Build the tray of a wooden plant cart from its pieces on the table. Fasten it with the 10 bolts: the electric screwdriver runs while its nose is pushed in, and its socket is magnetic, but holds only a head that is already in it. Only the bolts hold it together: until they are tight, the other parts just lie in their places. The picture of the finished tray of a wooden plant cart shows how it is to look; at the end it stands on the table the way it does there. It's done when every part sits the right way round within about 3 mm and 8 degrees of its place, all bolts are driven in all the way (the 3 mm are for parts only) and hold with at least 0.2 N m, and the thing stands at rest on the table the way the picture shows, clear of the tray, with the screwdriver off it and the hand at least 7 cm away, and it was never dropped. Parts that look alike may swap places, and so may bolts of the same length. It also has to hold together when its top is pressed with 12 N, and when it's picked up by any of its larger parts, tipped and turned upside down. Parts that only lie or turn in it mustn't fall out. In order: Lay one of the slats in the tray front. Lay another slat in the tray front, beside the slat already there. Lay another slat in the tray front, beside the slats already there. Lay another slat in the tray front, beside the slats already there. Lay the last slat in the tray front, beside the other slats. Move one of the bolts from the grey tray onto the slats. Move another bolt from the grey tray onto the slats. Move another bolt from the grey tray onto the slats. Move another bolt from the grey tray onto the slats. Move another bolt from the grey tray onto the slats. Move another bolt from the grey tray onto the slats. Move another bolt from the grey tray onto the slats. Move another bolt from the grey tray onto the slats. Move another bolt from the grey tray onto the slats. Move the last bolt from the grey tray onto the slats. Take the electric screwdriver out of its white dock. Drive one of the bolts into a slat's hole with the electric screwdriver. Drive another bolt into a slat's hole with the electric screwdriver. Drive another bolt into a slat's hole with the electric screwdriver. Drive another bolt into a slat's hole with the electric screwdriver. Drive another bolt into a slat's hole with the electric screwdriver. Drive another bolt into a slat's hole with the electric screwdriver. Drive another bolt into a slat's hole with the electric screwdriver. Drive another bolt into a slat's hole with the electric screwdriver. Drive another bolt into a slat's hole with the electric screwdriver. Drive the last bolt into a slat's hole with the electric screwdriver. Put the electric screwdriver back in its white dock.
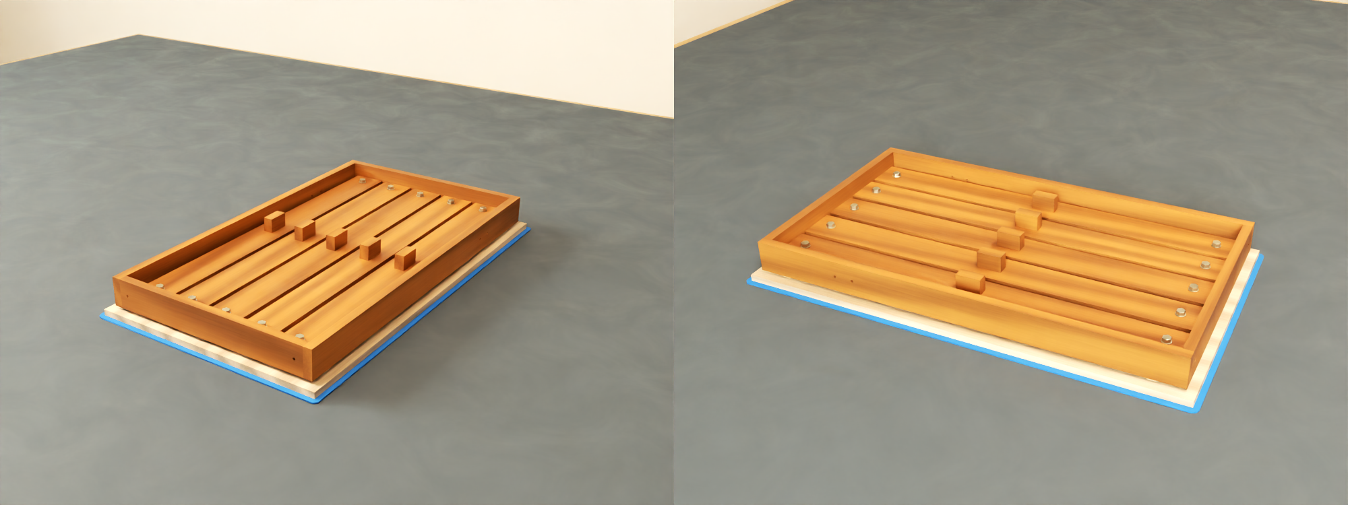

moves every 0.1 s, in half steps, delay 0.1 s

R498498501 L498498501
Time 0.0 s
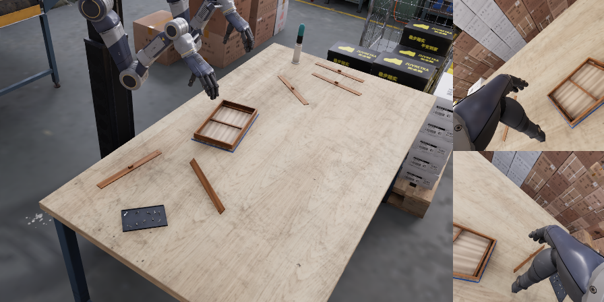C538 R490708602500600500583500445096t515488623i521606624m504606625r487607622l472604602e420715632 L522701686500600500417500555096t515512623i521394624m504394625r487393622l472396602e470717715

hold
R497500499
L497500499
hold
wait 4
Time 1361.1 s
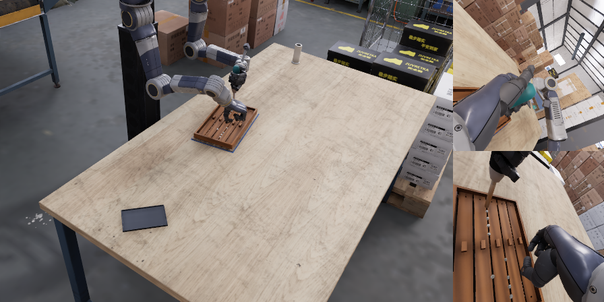C538 R524763629500600500588500547004t518533606i518561608m506544575r490540566l479539560e443738653 L514726664425481437436496577000t566404578i521455588m505462581r489464576l470445579e474745764

L498506501
hold
hold
hold
hold
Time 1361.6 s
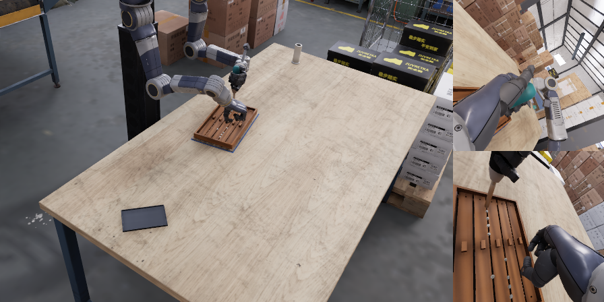C538 R524763629500600500588500547004t518533606i518561608m506544575r490540566l479539560e443738653 L514727664425481437436496577000t566404578i521455588m505462581r489464576l470445579e474745764

hold
hold
L498502501
L499498503
L502494503
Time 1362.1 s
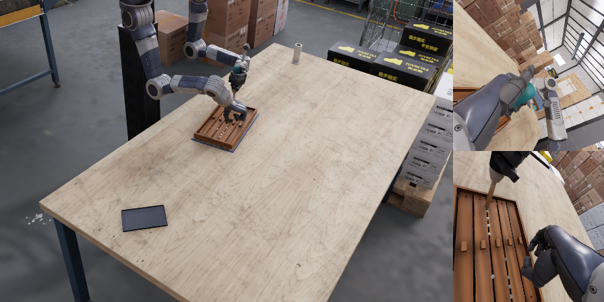C538 R524763629500600500588500547004t518533606i518561608m506544575r490540566l479539560e443738653 L514726664425481437436496577000t566404578i521455588m505462581r489464576l470445579e474745764

L502488503
L499482503
L498476504r500500497
R498498501 L508476502
L525482503
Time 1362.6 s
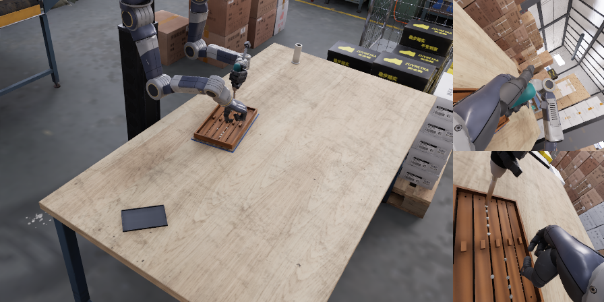C538 R524763629500600500588500547004t518533606i518561608m506544575r490540566l479539560e443738653 L514723665425480437436495577000t565404578i521455588m505462581r489464576l470445579e475745764

L542492502e552500507
L550498504
L545500504
L531498504
L517498504
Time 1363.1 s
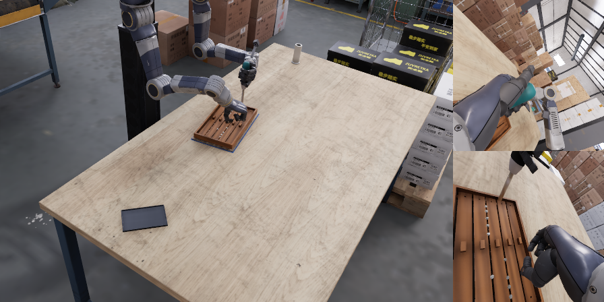C538 R524763629500600500588500547004t518533606i518561608m506544575r490540566l479539560e443739653 L525721665425480437437496577000t565404578i521455588m505462581r489464576l470445579e486745766

hold
hold
hold
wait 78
L493496500
L483494499
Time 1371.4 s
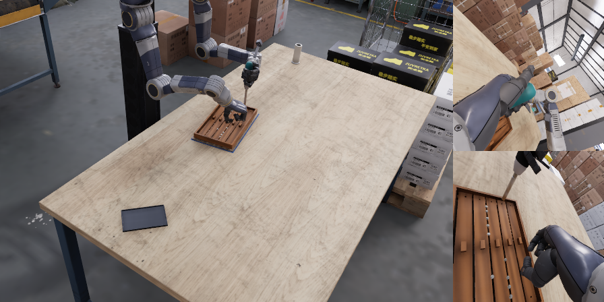C538 R524763629500600500588500547004t518533606i518561608m506544575r490540566l479539560e443739653 L527721665425480437436496577000t565404578i521455588m505462581r489464576l470445579e489744766

L466494498
L450498499
L447502498
L454506498
L471510499
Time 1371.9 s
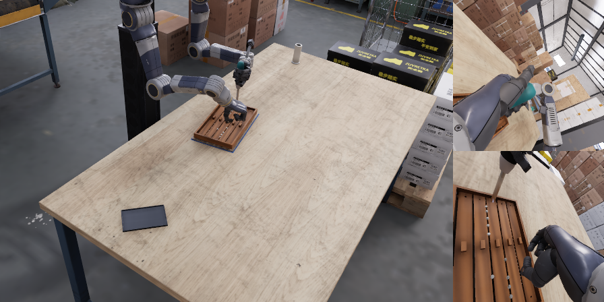C538 R524763629500600500588500547004t518533606i518561608m506544575r490540566l479539560e443739653 L517721665425480437436495577000t565404578i521455588m505462581r489464576l470445579e479745765

L488514500
L498510501
hold
L498498501
hold
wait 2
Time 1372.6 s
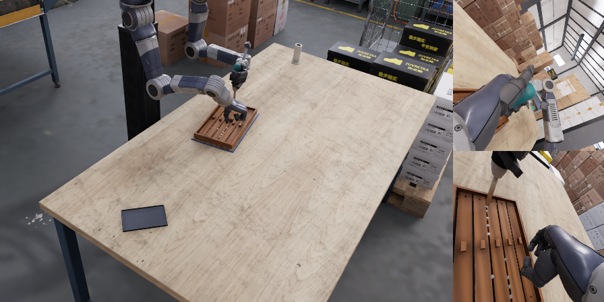C538 R524763629500600500588500547004t518533606i518561608m506544575r490540566l479539560e443739653 L515724664425480437436496577000t565404578i521455588m505462581r489464576l470445579e475745764

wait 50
L498502501
L499504503
L499504503
L498504501
hold
hold
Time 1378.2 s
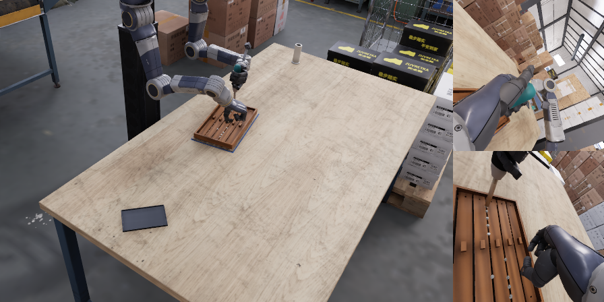C538 R524763629500600500588500547004t518533606i518561608m506544575r490540566l479539560e443739653 L515725664425480437436496577000t565404578i521455588m505462581r489464576l470445579e475745764

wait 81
L498500501
L498502501
L497502502
L496502500
hold
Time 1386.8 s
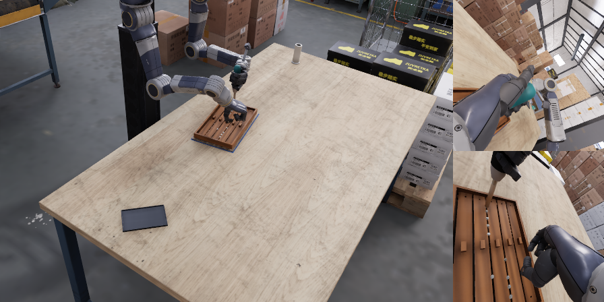C538 R524763629500600500588500547004t518533606i518561608m506544575r490540566l479539560e443739653 L515726664425480437436496577000t565404578i521455588m505462581r489464576l470445579e475745764

L497504499
L497506499
hold
hold
L498504501
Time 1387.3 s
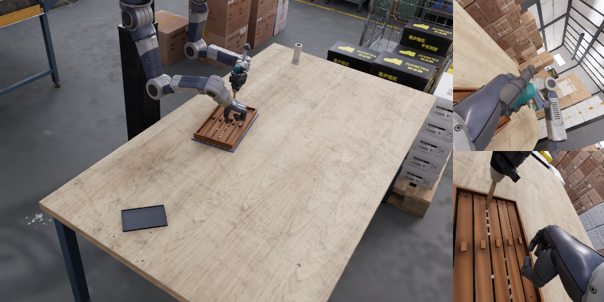C538 R524763629500600500588500547004t518533606i518561608m506544575r490540566l479539560e443739653 L514726664425481437436496577000t565404578i521455588m505462581r489464576l470445579e475745764

hold
hold
hold
L498504501
hold
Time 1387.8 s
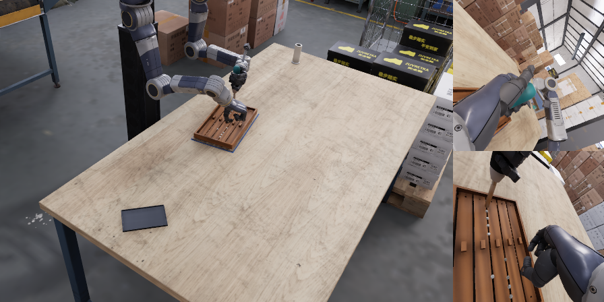C538 R524763629500600500588500547004t518533606i518561608m506544575r490540566l479539560e443739653 L514726664425481437436496577000t566404578i521455588m505462581r489464576l470445579e475745764

hold
Lr500500497
hold
hold
hold
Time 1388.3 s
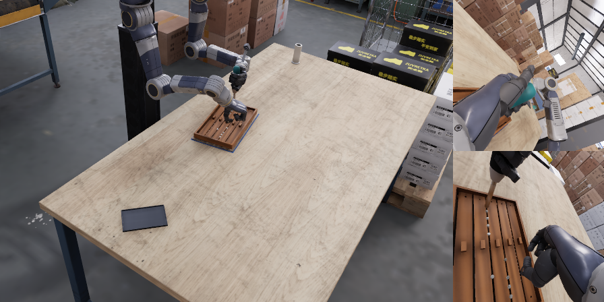C538 R524763629500600500588500547004t518533606i518561608m506544575r490540566l479539560e443739653 L514726664425481437436496577000t566404578i521455588m505462581r489464576l470445579e475745764

L498504501
hold
L498504501
hold
hold
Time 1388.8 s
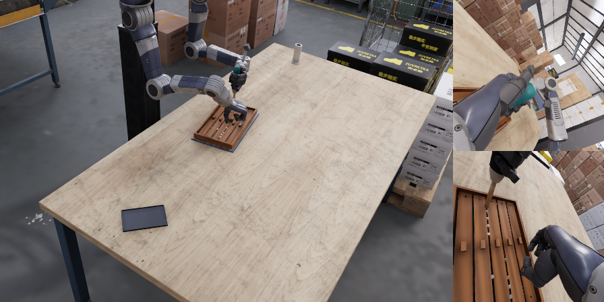C538 R524763629500600500588500547004t518533606i518561608m506544575r490540566l479539560e443739653 L514727664425481437436496577000t566404578i521455588m505462581r489464576l470445579e475745764

hold
L498500501
L499498503
L501498502
L502498503
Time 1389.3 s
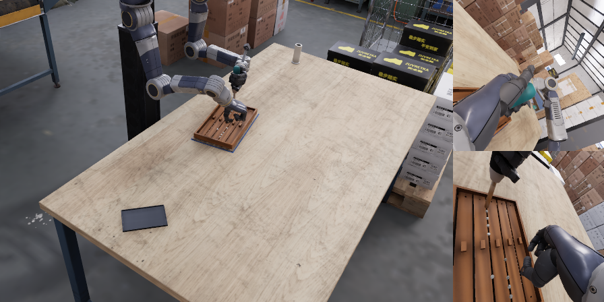C538 R524763629500600500588500547004t518533606i518561608m506544575r490540566l479539560e443739653 L514727664425481437436496577000t566404578i521455588m505462581r489464576l470445579e475745764

hold
L499498503
hold
hold
hold
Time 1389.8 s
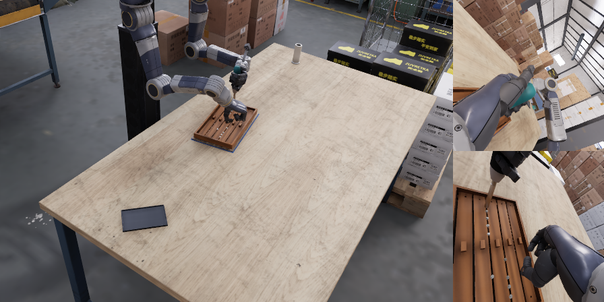C538 R524763629500600500588500547004t518533606i518561608m506544575r490540566l479539560e443739653 L515726664425480437436496577000t565404578i521455588m505462581r489464576l470445579e475745764

hold
hold
hold
hold
hold
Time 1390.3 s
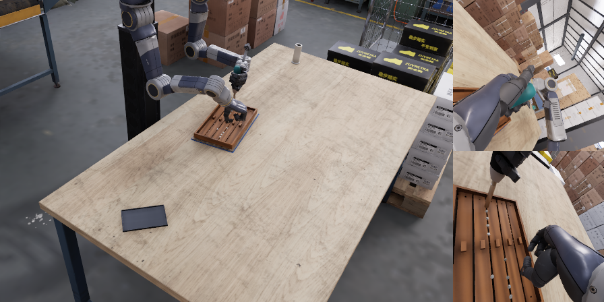C538 R524763629500600500588500547004t518533606i518561608m506544575r490540566l479539560e443739653 L515726664425480437436496577000t565404578i521455588m505462581r489464576l470445579e475745764

hold
hold
hold
hold
hold
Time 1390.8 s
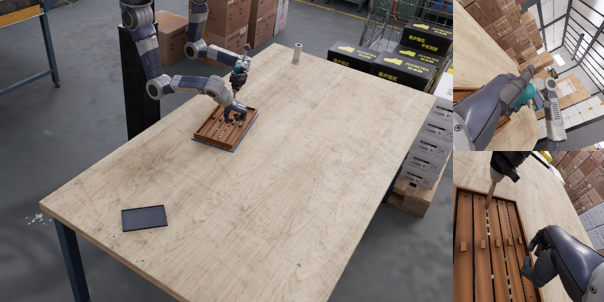C538 R524763629500600500588500547004t518533606i518561608m506544575r490540566l479539560e443739653 L515726664425480437436496577000t565404578i521455588m505462581r489464576l470445579e475745764

hold
hold
hold
hold
hold
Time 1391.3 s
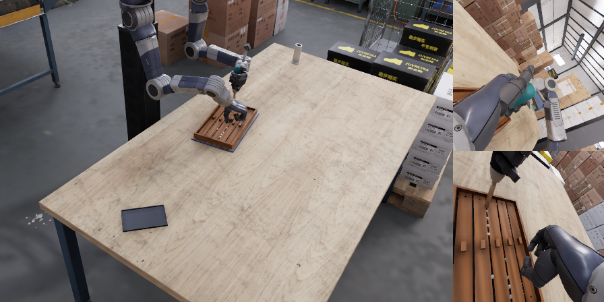C538 R524763629500600500588500547004t518533606i518561608m506544575r490540566l479539560e443739653 L515726664425480437436496577000t565404578i521455588m505462581r489464576l470445579e475745764

hold
hold
hold
hold
hold
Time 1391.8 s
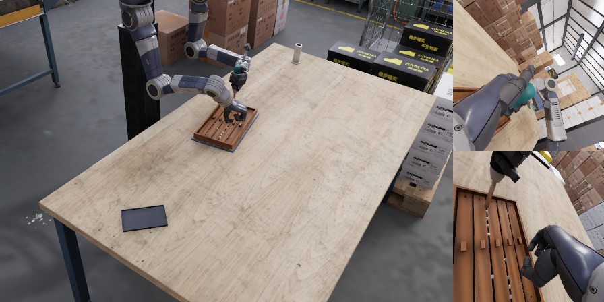C538 R524763629500600500588500547004t518533606i518561608m506544575r490540566l479539560e443739653 L515726664425480437436496577000t565404578i521455588m505462581r489464576l470445579e475745764

hold
hold
hold
hold
hold
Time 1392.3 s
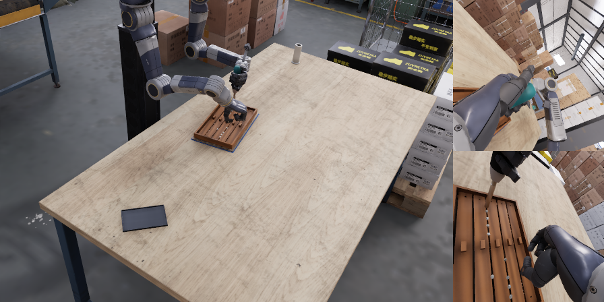C538 R524763629500600500588500547004t518533606i518561608m506544575r490540566l479539560e443739653 L515726664425480437436496577000t565404578i521455588m505462581r489464576l470445579e475745764

hold
hold
hold
hold
hold
